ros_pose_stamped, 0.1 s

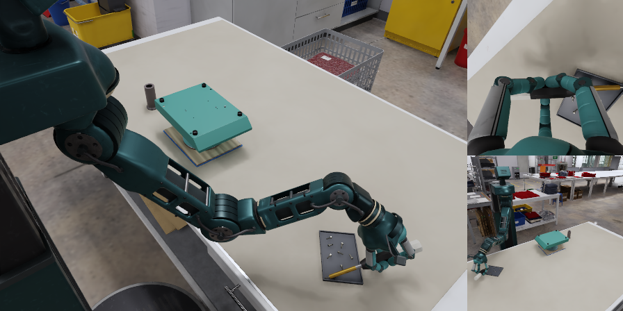R 537 -416 66, 21 -32 -93, -44 81 -38, 17, tips 0 -9 144, 8 5 145, -28 16 153. Base. Camera -33 -556 813, 46 59 -67, 79 -61 1
pose: {position: {x: 0.5374, y: -0.4157, z: 0.0659}, orientation: {x: -0.246, y: 0.950, z: -0.182, w: 0.062}}
gripper: {position: 0.0172}
thumb: {thumb_x: 0.0000, thumb_y: -0.0093, thumb_z: 0.1435}
index: {index_x: 0.0083, index_y: 0.0048, index_z: 0.1446}
middle: {middle_x: -0.0275, middle_y: 0.0159, middle_z: 0.1527}
base: {forward: 0.0000, left: 0.0000, turn_left: 0.000}

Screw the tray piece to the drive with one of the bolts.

pose: {position: {x: 0.5461, y: -0.4197, z: 0.0739}, orientation: {x: -0.245, y: 0.950, z: -0.182, w: 0.063}}
gripper: {position: 0.0025}
thumb: {thumb_x: 0.0000, thumb_y: 0.0005, thumb_z: 0.1374}
index: {index_x: -0.0110, index_y: -0.0062, index_z: 0.1288}
middle: {middle_x: 0.0139, middle_y: -0.0079, middle_z: 0.1237}
